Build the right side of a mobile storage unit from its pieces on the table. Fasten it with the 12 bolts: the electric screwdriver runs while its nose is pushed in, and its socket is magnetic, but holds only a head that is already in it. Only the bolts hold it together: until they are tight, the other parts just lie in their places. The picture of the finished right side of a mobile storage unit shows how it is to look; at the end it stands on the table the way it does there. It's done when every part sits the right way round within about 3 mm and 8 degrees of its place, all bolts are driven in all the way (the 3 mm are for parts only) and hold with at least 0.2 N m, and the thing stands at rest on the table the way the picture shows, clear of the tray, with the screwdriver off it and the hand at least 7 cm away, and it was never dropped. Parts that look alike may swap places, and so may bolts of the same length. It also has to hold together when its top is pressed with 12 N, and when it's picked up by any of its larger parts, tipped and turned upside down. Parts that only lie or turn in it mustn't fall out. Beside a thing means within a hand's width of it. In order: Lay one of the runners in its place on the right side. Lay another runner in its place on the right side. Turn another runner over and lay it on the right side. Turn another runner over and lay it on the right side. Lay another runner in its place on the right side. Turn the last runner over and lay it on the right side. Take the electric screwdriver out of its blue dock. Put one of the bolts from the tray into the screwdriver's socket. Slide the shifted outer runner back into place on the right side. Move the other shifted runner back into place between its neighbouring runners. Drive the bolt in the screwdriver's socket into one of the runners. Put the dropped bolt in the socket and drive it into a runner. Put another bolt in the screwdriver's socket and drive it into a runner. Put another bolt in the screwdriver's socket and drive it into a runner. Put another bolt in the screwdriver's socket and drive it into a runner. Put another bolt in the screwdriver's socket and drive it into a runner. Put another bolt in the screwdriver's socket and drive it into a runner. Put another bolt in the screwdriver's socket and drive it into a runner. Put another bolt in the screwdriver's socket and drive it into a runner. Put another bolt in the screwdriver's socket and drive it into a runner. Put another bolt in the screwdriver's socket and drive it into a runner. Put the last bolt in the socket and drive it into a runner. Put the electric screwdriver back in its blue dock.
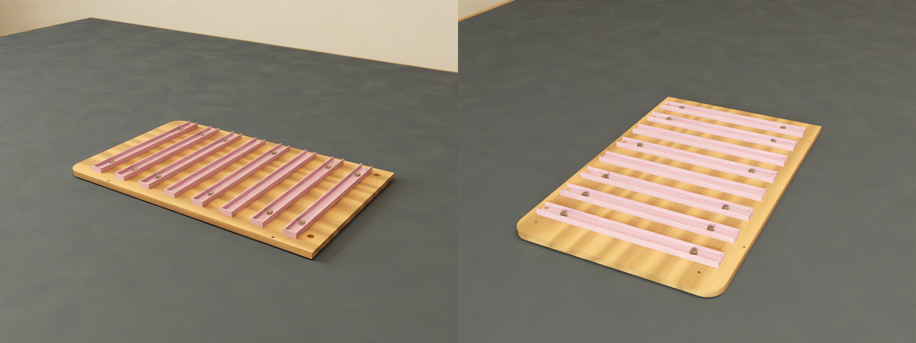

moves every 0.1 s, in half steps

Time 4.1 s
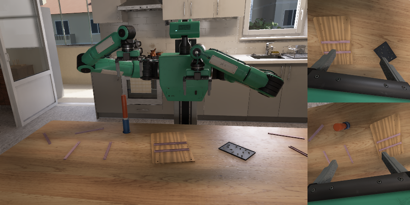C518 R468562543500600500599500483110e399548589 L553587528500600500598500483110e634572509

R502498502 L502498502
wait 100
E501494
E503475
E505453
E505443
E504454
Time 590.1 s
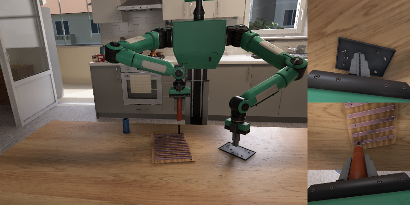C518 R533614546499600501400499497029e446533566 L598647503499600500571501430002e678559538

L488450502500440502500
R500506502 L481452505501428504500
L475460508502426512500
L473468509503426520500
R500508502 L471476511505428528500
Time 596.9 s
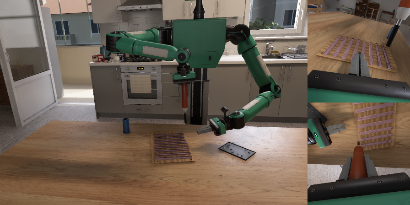C518 R540591533502600503400502496029e450519563 L552634516403521488488500599002e675602581

R564462438499500508500
R553476432
R543504444
R530516460
R516516477
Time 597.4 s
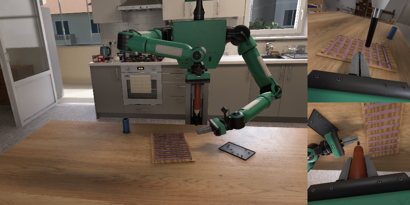C518 R552589518500600503400500496029e467518552 L552634515403521488488500599002e676603581

R505508493
hold
R498496502498500500500
hold
hold
hold
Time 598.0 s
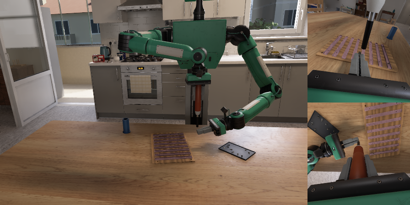C518 R552590517500600502400500496029e468519551 L552634515403521488488500599002e676603581

hold
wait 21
R500502500
R501508496
R503510493
R501510496
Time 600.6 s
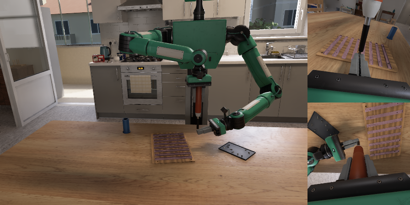C518 R553593516500600502400500496029e468520551 L552634515403521488488500599002e676603581

R500506500
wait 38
R498496502
hold
hold
hold
hold
hold
R498496502
hold
hold
hold
hold
hold
hold
hold
hold
hold
hold
hold
hold
hold
hold
R500500502
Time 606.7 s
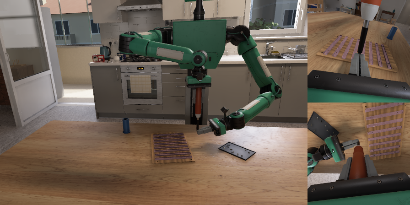C518 R553593516500600502400500496029e468520551 L552634515403521488488500599002e676603581

R500504502
R498506502
R498508502
R498510502
R498510502 L498492502499500504500
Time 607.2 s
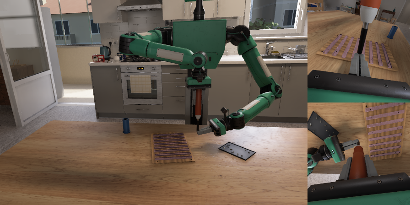C518 R553595516500600502400500496029e469521551 L552635515403521488488500599002e676603580

L498492500498500514500
L496492501498500521500
L494490501496500525500
R501502504 L496492501496500523500
hold
